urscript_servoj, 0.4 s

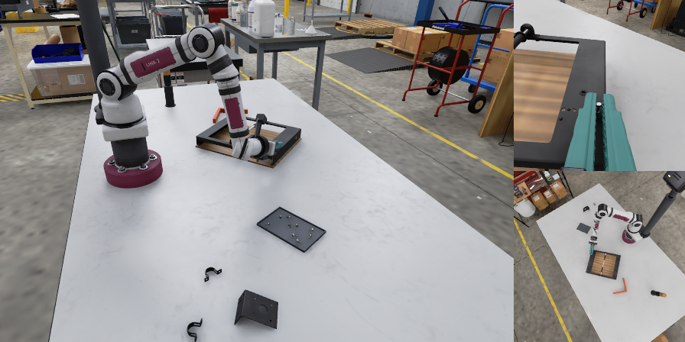R joints 36 59 109 74 79 -9, 458 -60 63, 68 63 -36, 68 -73 -1, 6. Camera 53 -998 575, 29 81 -52, 94 -33 1
servoj([0.6345, 1.0326, 1.8952, 1.2833, 1.3799, -0.1614])
rq_move(235)

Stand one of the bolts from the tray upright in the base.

servoj([0.6339, 1.0458, 1.8874, 1.2859, 1.3793, -0.1670])
rq_move(240)
